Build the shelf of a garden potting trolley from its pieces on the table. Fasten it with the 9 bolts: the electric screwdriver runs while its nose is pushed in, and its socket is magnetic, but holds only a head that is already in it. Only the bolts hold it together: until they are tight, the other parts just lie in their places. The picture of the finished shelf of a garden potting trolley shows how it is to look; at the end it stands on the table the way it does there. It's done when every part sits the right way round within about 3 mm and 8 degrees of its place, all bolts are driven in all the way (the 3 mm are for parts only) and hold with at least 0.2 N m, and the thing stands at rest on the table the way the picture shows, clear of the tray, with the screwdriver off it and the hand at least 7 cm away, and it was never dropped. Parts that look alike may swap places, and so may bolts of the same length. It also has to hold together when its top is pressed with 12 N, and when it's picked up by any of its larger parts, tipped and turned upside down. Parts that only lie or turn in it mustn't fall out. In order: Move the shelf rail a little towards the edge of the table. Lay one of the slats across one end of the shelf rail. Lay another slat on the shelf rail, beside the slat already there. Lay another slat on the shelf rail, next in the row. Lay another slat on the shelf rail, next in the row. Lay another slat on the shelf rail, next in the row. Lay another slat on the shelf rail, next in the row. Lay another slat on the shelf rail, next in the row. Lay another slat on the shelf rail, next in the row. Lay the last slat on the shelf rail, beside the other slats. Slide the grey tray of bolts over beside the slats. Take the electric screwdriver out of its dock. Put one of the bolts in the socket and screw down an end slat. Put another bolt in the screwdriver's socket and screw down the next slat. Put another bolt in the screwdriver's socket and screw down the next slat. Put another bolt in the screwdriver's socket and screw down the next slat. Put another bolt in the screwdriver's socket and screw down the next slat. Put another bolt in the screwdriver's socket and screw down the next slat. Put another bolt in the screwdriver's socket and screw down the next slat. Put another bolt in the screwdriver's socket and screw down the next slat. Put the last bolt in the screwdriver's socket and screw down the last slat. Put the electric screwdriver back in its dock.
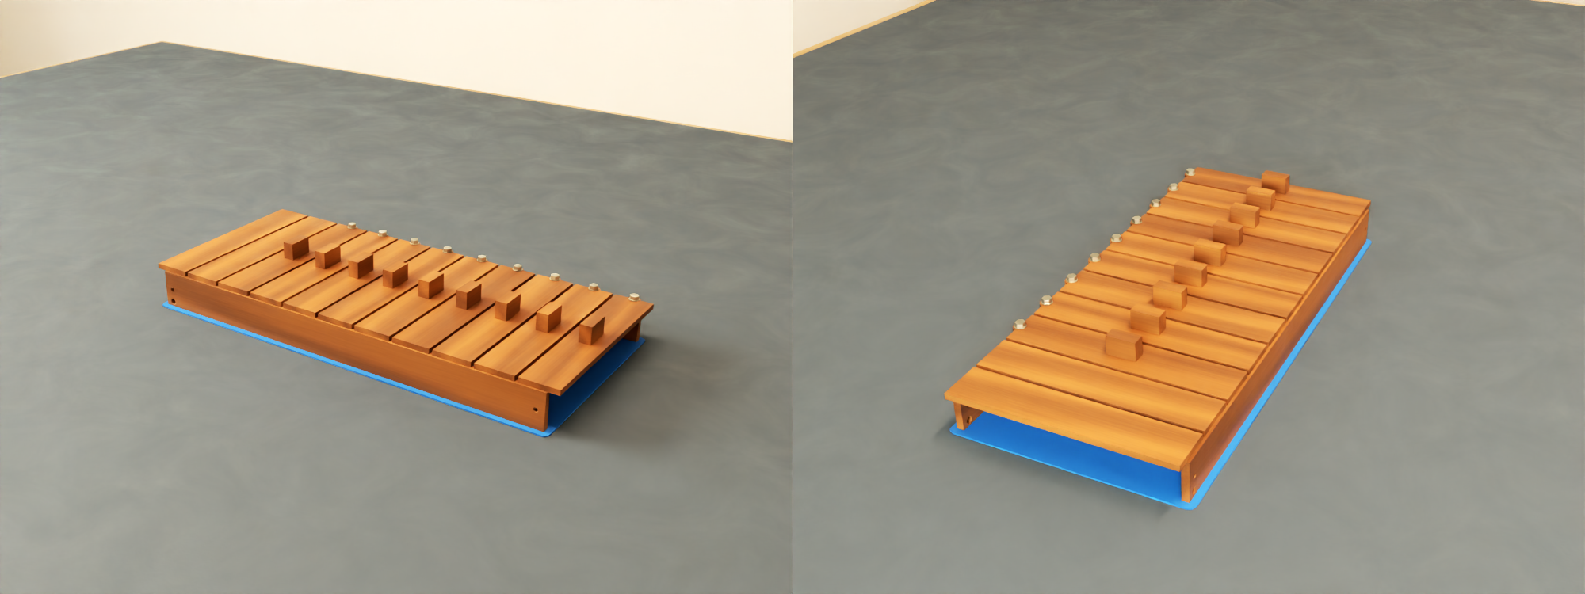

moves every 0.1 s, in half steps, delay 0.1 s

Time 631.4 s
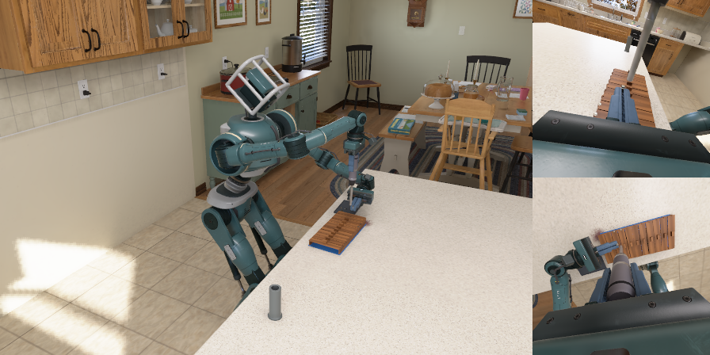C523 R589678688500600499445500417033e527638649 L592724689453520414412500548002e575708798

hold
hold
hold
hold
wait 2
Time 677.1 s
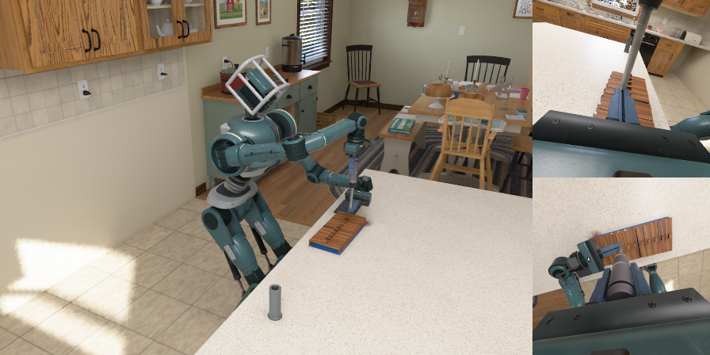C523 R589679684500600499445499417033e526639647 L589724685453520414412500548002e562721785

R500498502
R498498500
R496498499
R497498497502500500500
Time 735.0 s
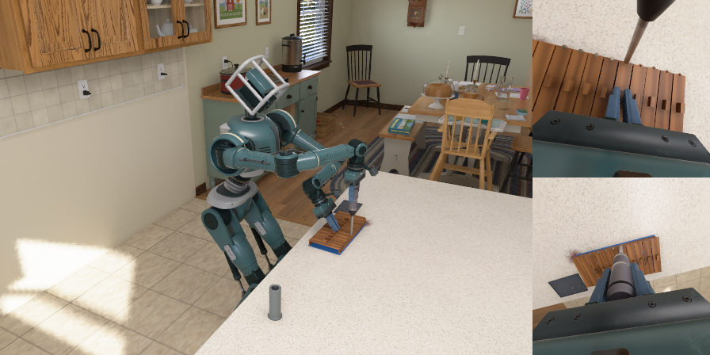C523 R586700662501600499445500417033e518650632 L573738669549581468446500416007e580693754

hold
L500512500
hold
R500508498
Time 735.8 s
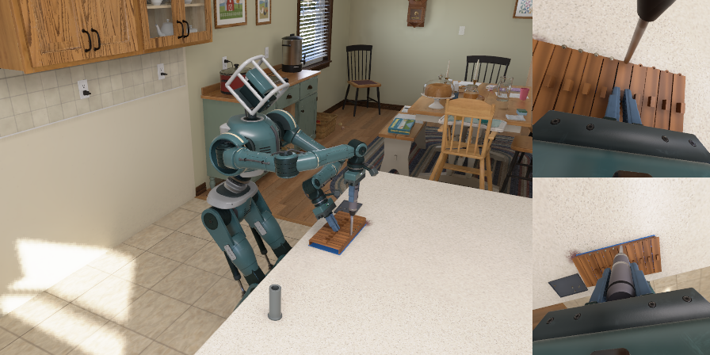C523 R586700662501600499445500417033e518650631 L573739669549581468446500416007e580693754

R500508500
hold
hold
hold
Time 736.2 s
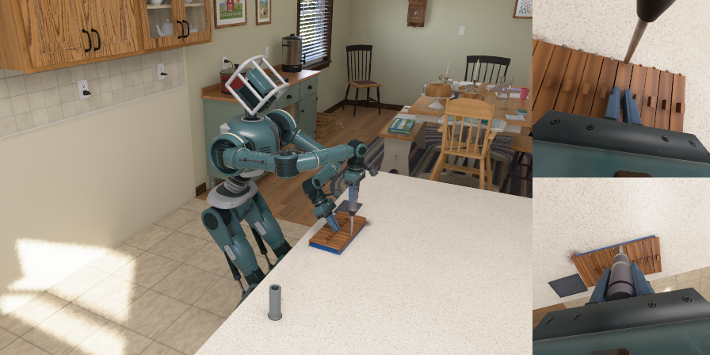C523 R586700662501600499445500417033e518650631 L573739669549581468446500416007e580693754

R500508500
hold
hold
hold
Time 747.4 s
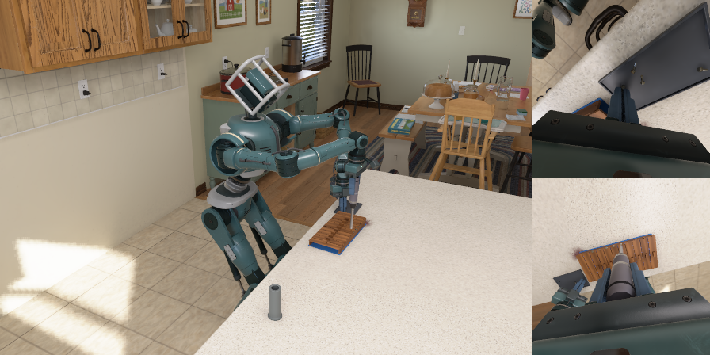C523 R586692662500600499445499417033e519649632 L590746726504598481598499517002e592653800

hold
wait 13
R500496500 L500496500
R500492500 L500486500
R500486502 L500468498498496500500
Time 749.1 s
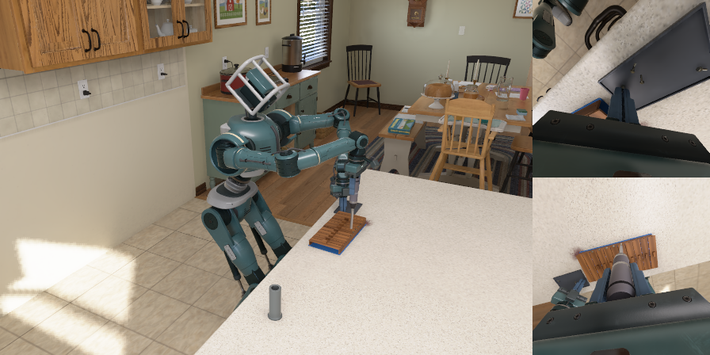C523 R586691662500600499445499417033e519649632 L590745726504598481599499517002e592653800

R498480502 L500446492497490503500
R498476502 L500438482490476512500
R498474502 L497444468485456524500
R499476504 L498460460480442533500e497498513
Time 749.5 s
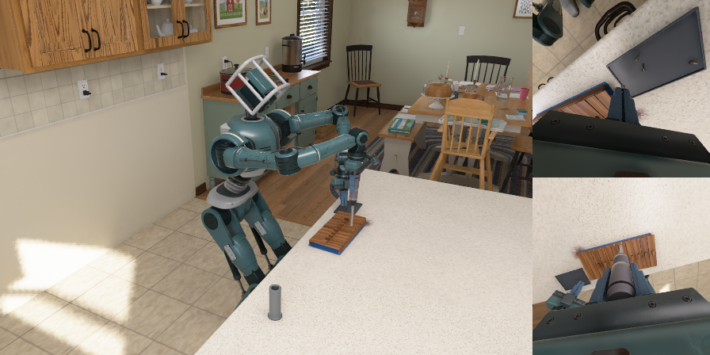C523 R586688662500600499445500417033e519647633 L590735723501597477595506529002e591650803

R497476507 L495476456479438537500
R496476509 L497486456482438539500
R492476512 L495492456483436545500
R490478512 L496494454486436548500
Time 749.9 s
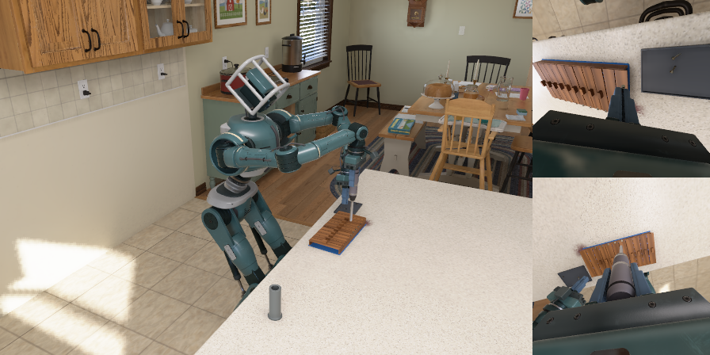C523 R585683664500600499445500417033e519645634 L589730714489592462568535565002e590651805

R491482514e496484499 L496494452487436552500
R489484517 L493492450489438555500
R488488519e494480499 L494492452490442557500
R488490519 L494492454493444561500
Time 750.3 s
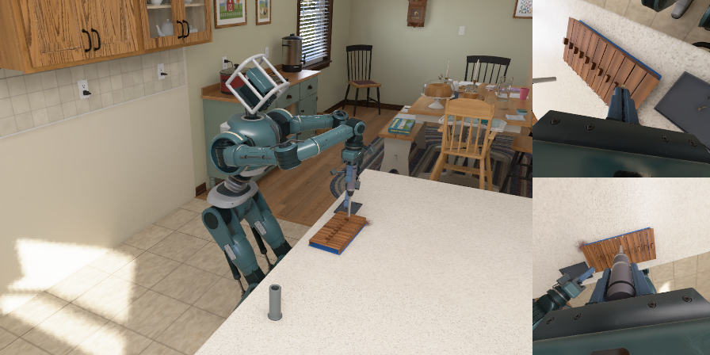C523 R583680667500600499445500417033e518642634 L588729705477581446515558580002e591656804

R488490519 L496492454495446564500
R488490521 L496492454498450566500
R488492521 L496490454498452568500
R492492518 L497490456500456567500
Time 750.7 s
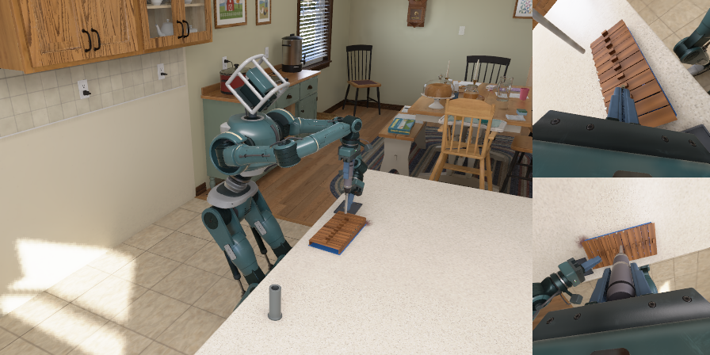C523 R581678671500600499445500417033e518640634 L587727695466565432457553573002e592664801

R494494511 L497492458502462567500e501534477
R497496505e498496500 L498492460503468561500
R498498502 L496492460504474556500
L493490459502478549500
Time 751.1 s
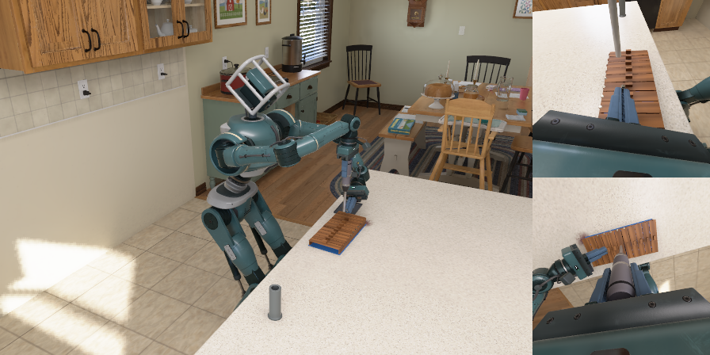C523 R580677673500600499445499417033e518639634 L587725686459548423421523557002e592671797

L488494455502484540500
L484494454502490528500
L481496461
L484500473500498502500
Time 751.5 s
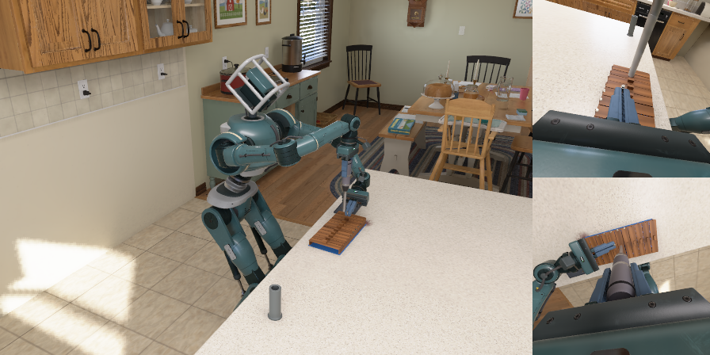C523 R580678673500600499445499417033e518639634 L584724677455538419412500548002e592676790

L488500482
L492500490500500500500
hold
hold
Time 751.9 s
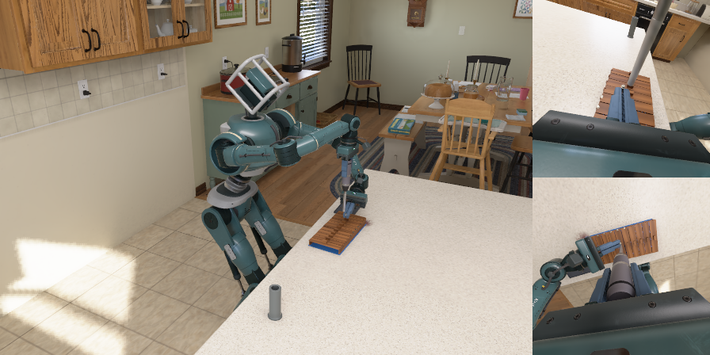C523 R580678673500600499445499417033e518639634 L582724673456538419412500548002e592677786

hold
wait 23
R503500497
R509504494
R511506494
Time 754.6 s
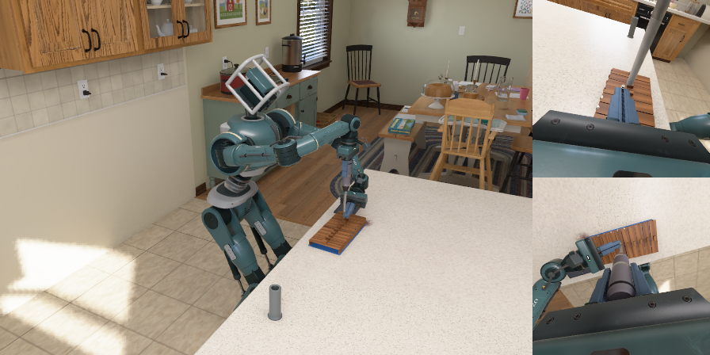C523 R580678673500600499445499417033e518639634 L582724673456538419412500548002e592677786

R509506496
R504504499
R500502500
hold
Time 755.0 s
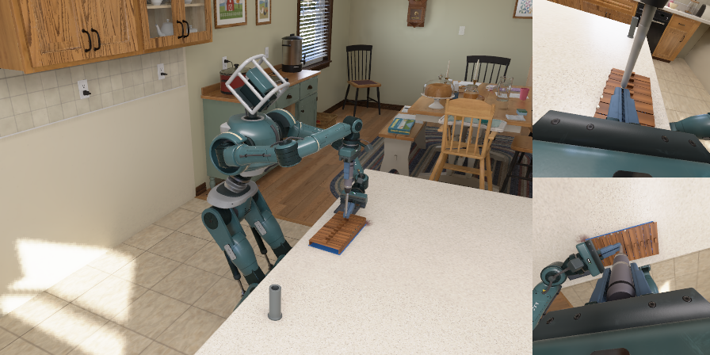C523 R582679672500600499445499417033e519640635 L582724673456538419412500548002e592677786

R500500502
R498500502
R498498500
R498498498
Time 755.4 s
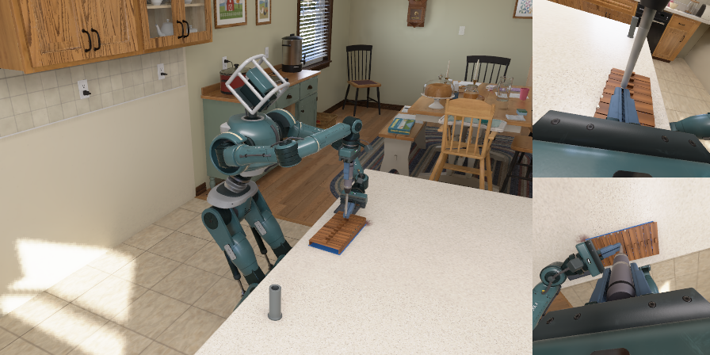C523 R582680672500600499445499417033e519640635 L582724673456538419412500548002e592677786

hold
R502500498
R502500500
hold
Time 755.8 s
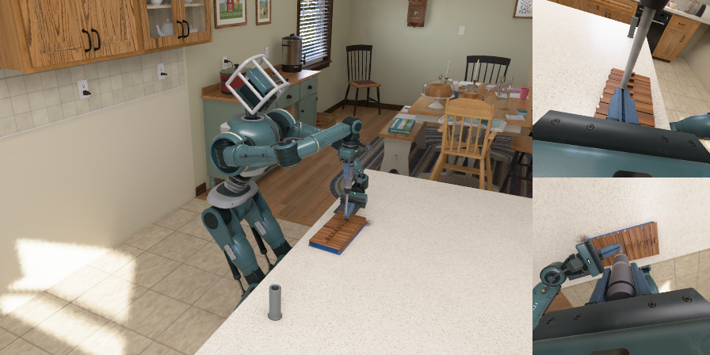C523 R582680672500600500445500417033e518640635 L582724673456538419412500548002e592677786

R498498502500506500500
R498498502500542500500
R500498502500580500500
R500498500500600500500
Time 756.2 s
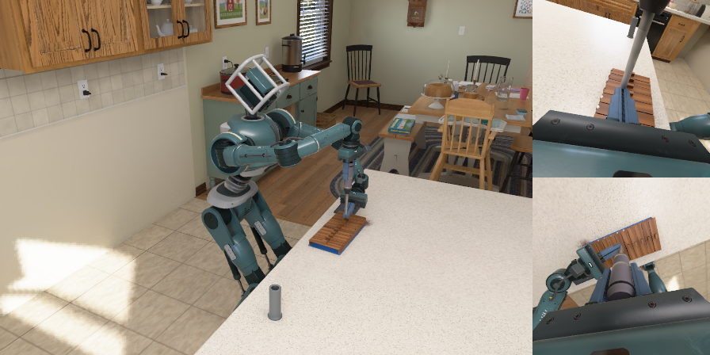C523 R582680672500600499429500429032e519640635 L582724673456538419412500548000e592677786

R500498500500606500500
R498498500500606500500
R500498500500600498500
R500498500500572500500
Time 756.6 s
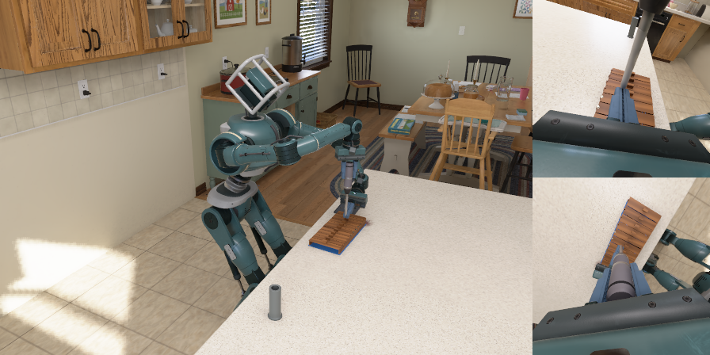C523 R582680672500600499400500497033e518638635 L582724673456538419412500548001e592677786

R500498500500538500500
R500498502500514500500
R500498500
hold
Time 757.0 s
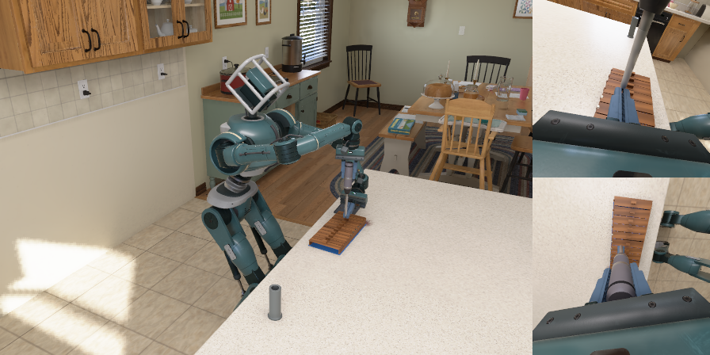C523 R582680672499600500403499523033e518637635 L582724673456538419412500548002e592677786

hold
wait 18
L500500500500500500514
L500500500500500500510
hold
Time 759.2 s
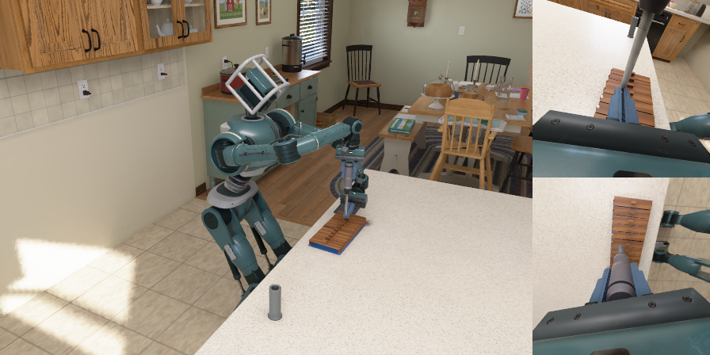C523 R582680672499600500403499523033e518637635 L582724673456538419412500548002e592677786

hold
L500500502
R497498497 L503498505
R494498491 L504496511502498500500
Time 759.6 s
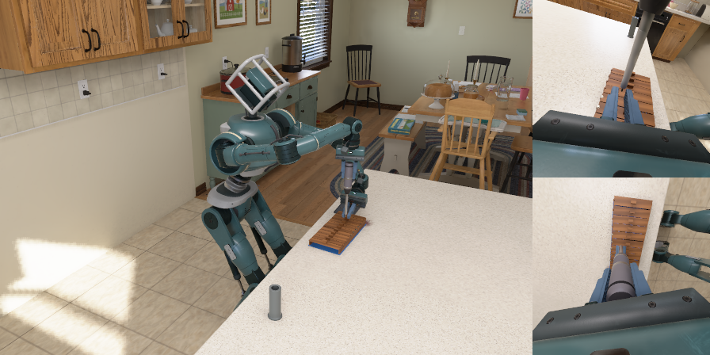C523 R582680672499600500403499523033e518637635 L582724673456538419412500548012e592677786

R492496483500496500500 L508492517504496501500
R492500479500486500500 L503494516513492501504
R495506478500472500500 L495502505526482505500
R498512480500462500500 L484506493536472507500
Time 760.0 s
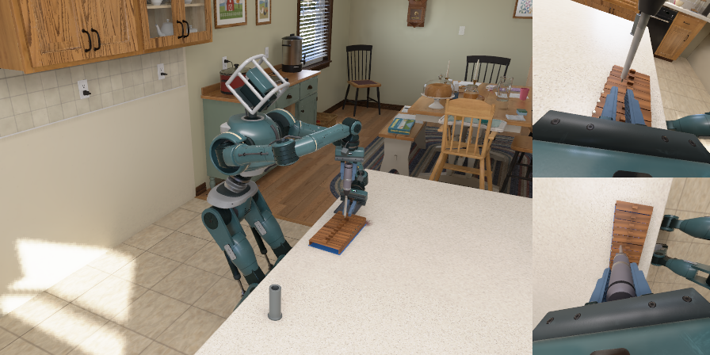C523 R580681669499600500401499516033e516638633 L583723676459543419410496544016e592674789

R501514484500458500500 L479508486540464506500
R501514485500456500500 L478510484540460506500
R501514485500456498500 L478512484540456504500
R499512486500460498500 L483510487535456503500
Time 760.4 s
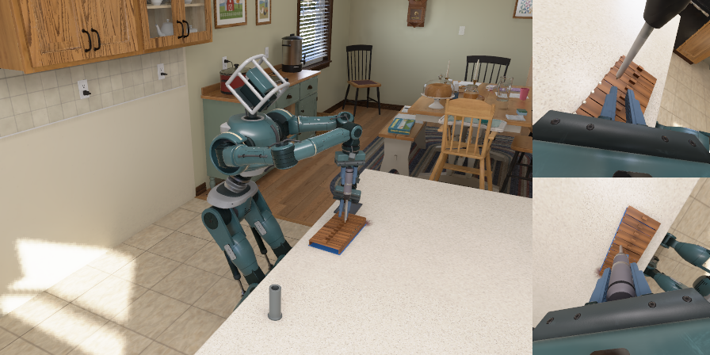C523 R581684665499600500401499485033e515640631 L578725673477563426403482516016e594652778

R497510488500466500500 L488508492527460500500
R500508492500470500500 L488508492520464500500
R502508491500472500500 L488506492518468498500e438442421
R500506492500474500500 L488504492516470499500e448462439
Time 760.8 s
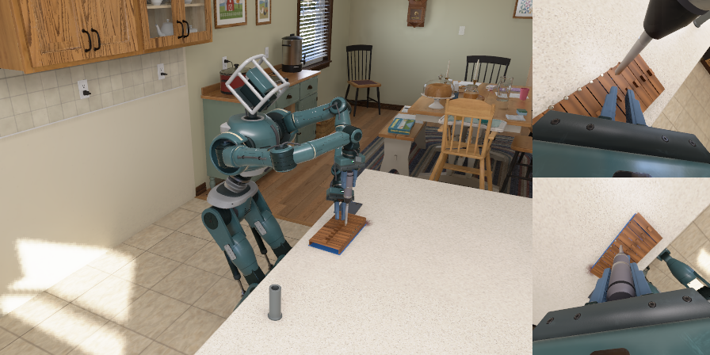C523 R581686663500600500408500461033e514642629 L576726671496576435403482485016e583628756

R500506492500478500500 L489506494514470499500e457474452
R501506494500478500500 L489504494512470497500
R500508490500472500500 L486504493511466496500e443476445
R499510488500464500500 L484504491513454493500e429478435
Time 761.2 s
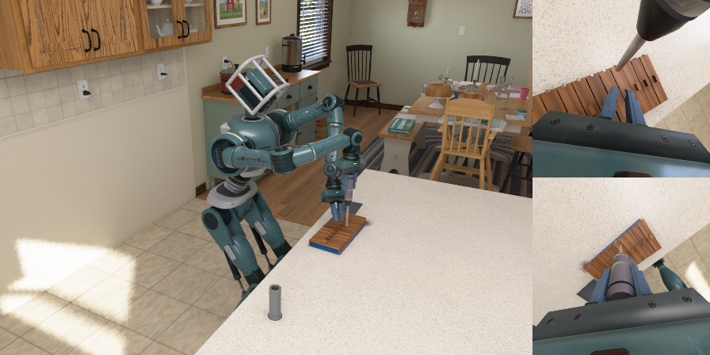C523 R581688661500600500416500446033e514644629 L573727669511582443408486462016e573622744

R501512485500460500500 L479506488512446491504e429488433
R503514483500458500500 L481504486508446490500e443504443
R503516485500462500500 L481508488506448489500e468522456
R500520492500470500500 L486512491503450487500e488540464
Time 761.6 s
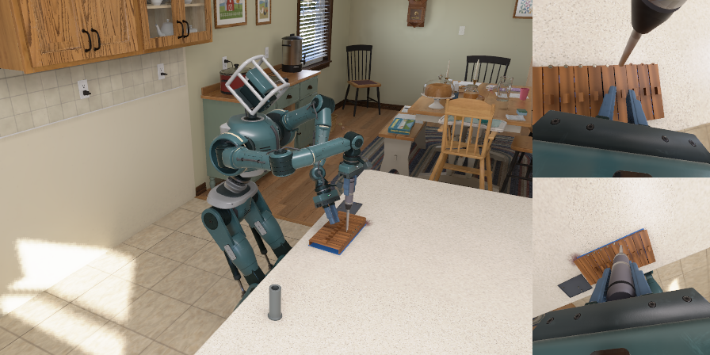C523 R581691657500600500435500424033e513646627 L570728666535584457428495431020e560619731

R499518496500480500500 L492518490502462489500e506552472
R500512498 L502526489499478494500e519554484
R500506500 L508526490499490496503e523548493
L509520494
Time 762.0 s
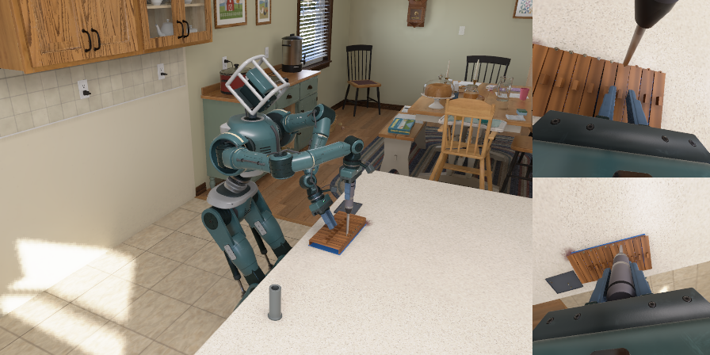C523 R581695657500600500445500416033e513648627 L568733664548582468446500416020e561629725

L505510497500500500495e515520503
L502504500
hold
hold
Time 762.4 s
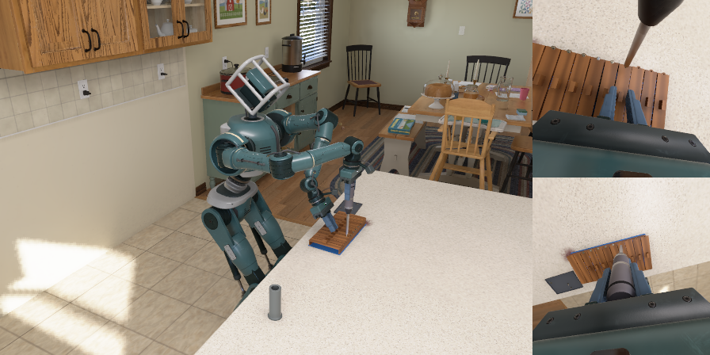C523 R581695657500600500445500417033e513648627 L570735664549581469446500416018e564634725

hold
hold
hold
hold
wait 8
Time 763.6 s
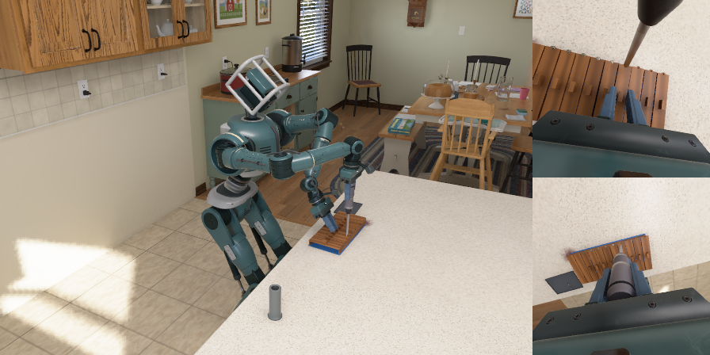C523 R581695657500600500445500417033e513648627 L569735663549581469446500416018e564634725

hold
hold
hold
hold
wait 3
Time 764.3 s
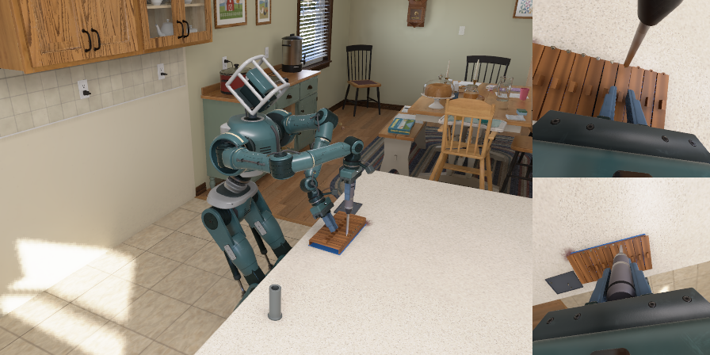C523 R581695657500600500445500417033e513648627 L569735663549581469446500416018e564634725

hold
hold
hold
hold
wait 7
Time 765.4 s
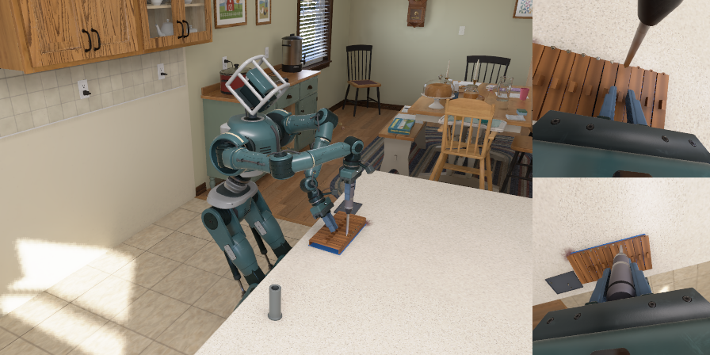C523 R581695657500600500445500417033e513648627 L569735663549581469446500416018e564634725

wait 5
R502498498
R505500495 Le509508504
R507502494 L500502500e513514505
R507504496 L500508500e515518505
R503502497 L498510500e513520503
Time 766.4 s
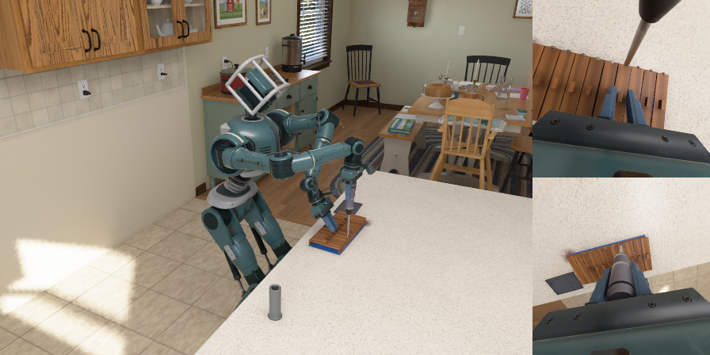C523 R582696656500600500445500417033e513649627 L569735663549582469446500416018e565635726

R502502500 L498510500e513522505
R500502500e498496500 L500508500e513520505
R500502500 L500508500e513520503
L500506498e511518504
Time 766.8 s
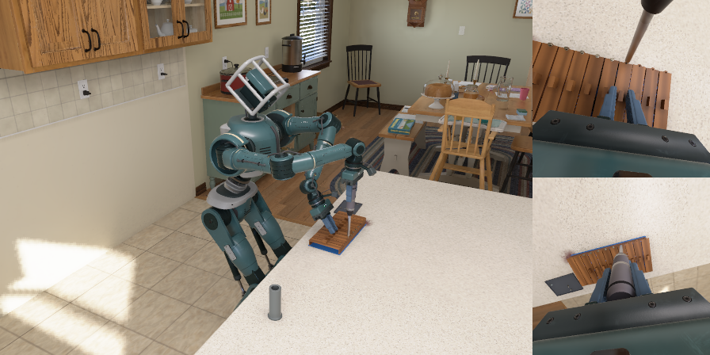C523 R582697656500600500445500417033e514649627 L569737664549582469446500416018e568639727

R500502500 Le511518506
R500502500
hold
hold
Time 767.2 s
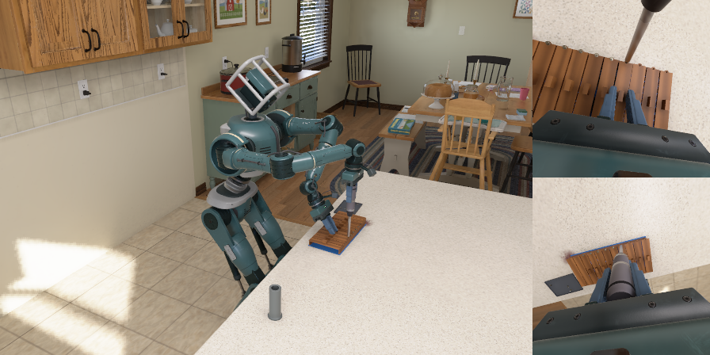C523 R583697655500600500445500417033e514649627 L569738663549582469446500416018e570643728

hold
hold
hold
L500500500
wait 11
R500500500
R500502502
R500504502
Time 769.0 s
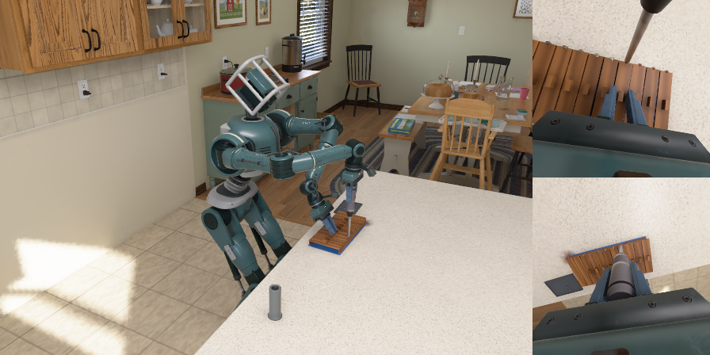C523 R583698655500600500445500417033e514649627 L569738663549582469446500416018e570643728

R500502502
R500502500
R500502500
hold
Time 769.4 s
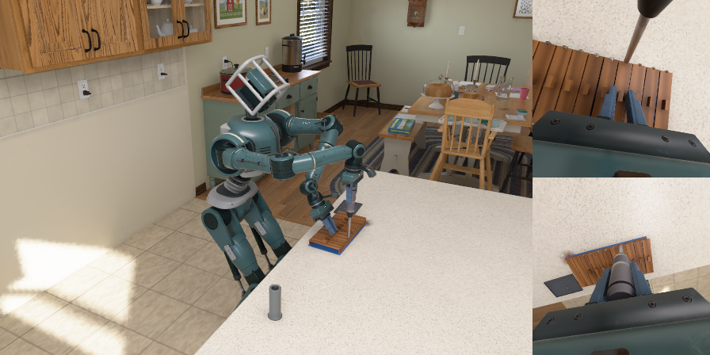C523 R583699656500600500445500417033e514649627 L569738663549581469446500416018e570643728

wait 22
R500502500 L500500500500500500482
R500504500
R500506500
R500508500
L500502500
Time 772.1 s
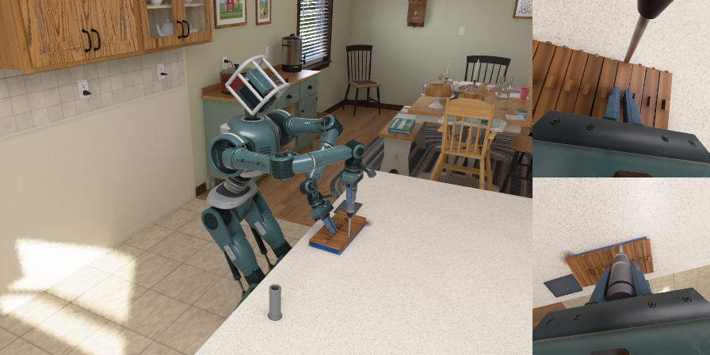C523 R583699656500600500445500417033e514649627 L569738663549581469446500416007e570643728

L500506500
R500506500 L500510500
R500508500 L500512500500500500500
hold
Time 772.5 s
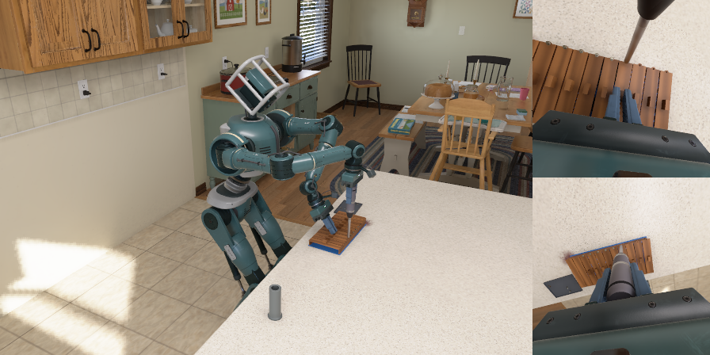C523 R582699656500600499445500417033e514650627 L569738663549581469446500416007e570643728

hold
R502508500 L500510500
R502510500
hold
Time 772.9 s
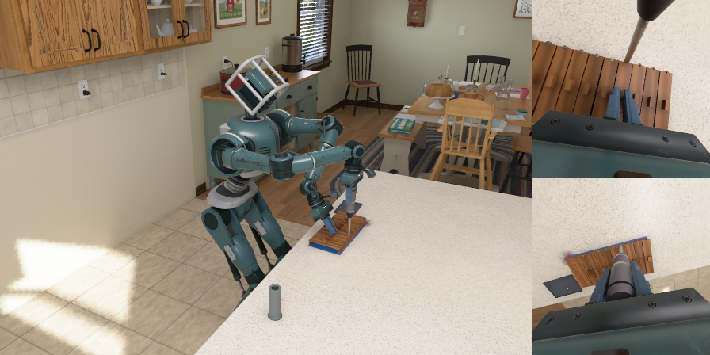C523 R582699656500600499445500417033e514650627 L569738663550581468446500416007e570643728

R500510500
R500510500
L500512500
hold
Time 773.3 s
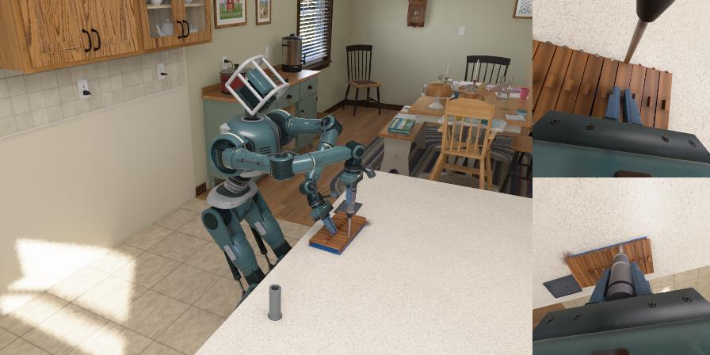C523 R582699656500600499445499417033e514650627 L569738663550581468446500416007e570643728

hold
L500510502
hold
hold
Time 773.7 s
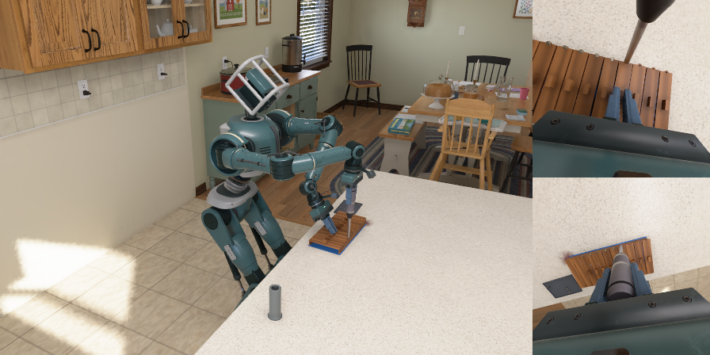C523 R582700656500600499445499417033e514650627 L569738663550581468446500416007e570643728

hold
L500512502
hold
hold
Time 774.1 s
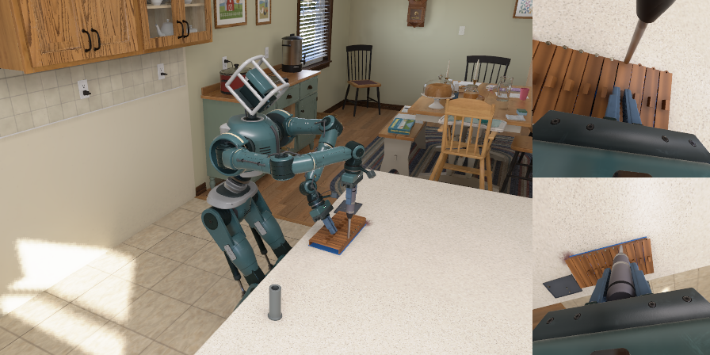C523 R582700656500600499445500417033e514650627 L569738663550581468446500416007e570643728

R502510500
hold
L500510502
hold
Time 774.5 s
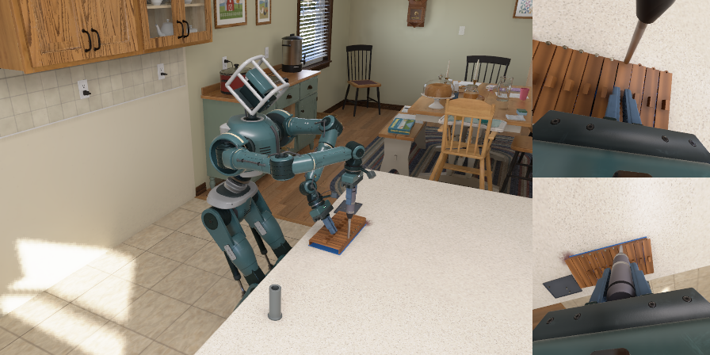C523 R583700656500600499445499417033e514650627 L569738663550581468446500416007e570643728

L500512502
hold
hold
hold
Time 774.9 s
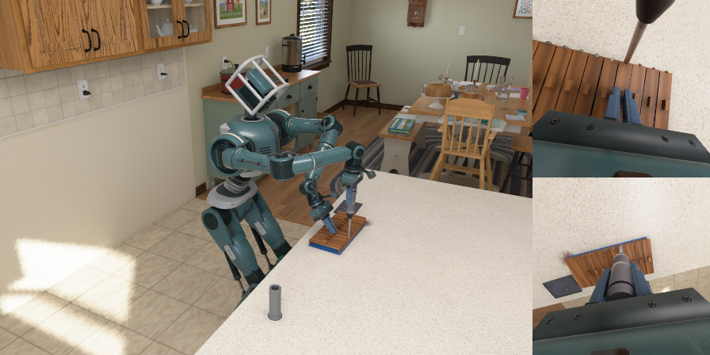C523 R583700656500600499445499417033e514650627 L569738663550581468446500416007e570643728

hold
R500510500 L500510502
hold
hold
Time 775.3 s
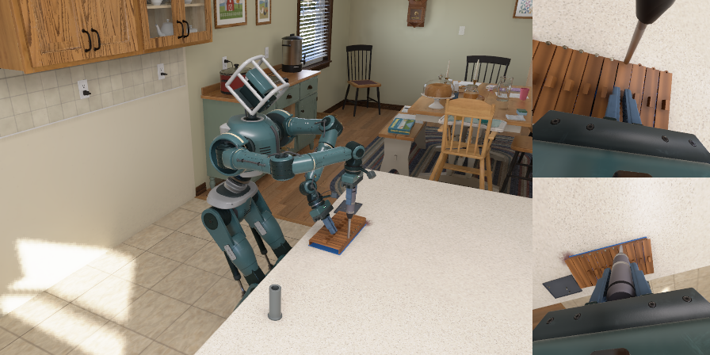C523 R583700656500600499445499417033e514650627 L569738663550581468446500416007e570643728

L500512502
hold
hold
hold
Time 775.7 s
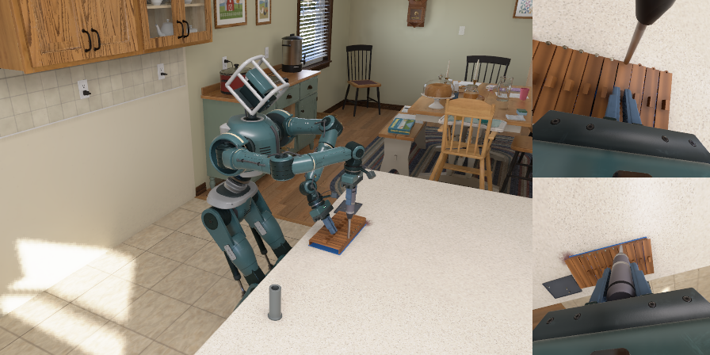C523 R582700656500600499445499417033e514650627 L569738663550581468446500416007e570643728

hold
hold
hold
R502510500 L500510502
